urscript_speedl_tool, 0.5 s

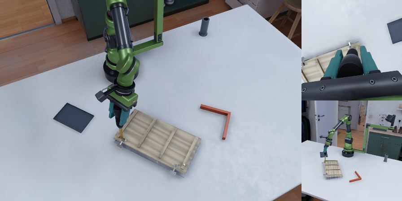R -118 778 492, -22 94 -24, -79 -2 62, 39. Camera 967, 0 81 59, 100 0 0

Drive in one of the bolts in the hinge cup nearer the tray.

speedl(in_tool([0.013, -0.001, 0.004, 0.00, -0.09, 0.00]), a=5)
rq_move(255)
